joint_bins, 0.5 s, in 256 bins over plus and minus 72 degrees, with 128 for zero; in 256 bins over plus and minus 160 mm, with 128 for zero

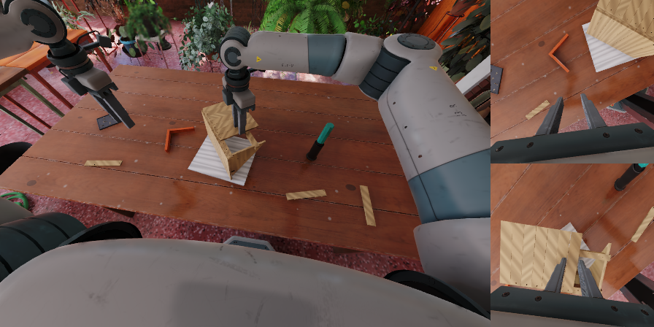R joints 92 4 -91 92 -88 89 -38, 550 99 189, 0 0 -100, -81 -59 0, 30. L joints 125 78 -117 120 100 -93 20, 456 460 258, 0 -1 -100, -35 -94 0, 44. Torso joints 683. Base. Camera 123 13 633, 52 8 -85, 15 -99 0

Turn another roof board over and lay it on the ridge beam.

129 128 129 128 129 129 128 88 128 128 128 128 128 128 128 87 128 128 128 128
